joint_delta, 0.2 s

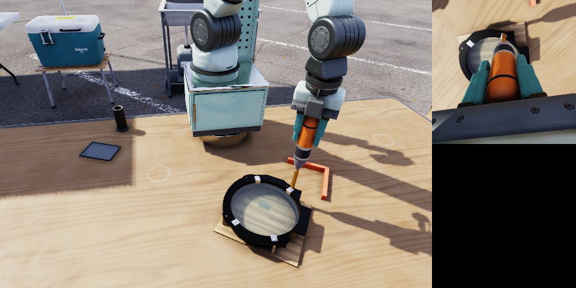R joints -31 24 -11 121 8 36 52, 372 120 233, 0 0 -100, 60 80 0, 37. Camera 814 -186 591, -77 16 -62, 18 98 2

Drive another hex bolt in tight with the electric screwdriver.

R501506501502501492499490
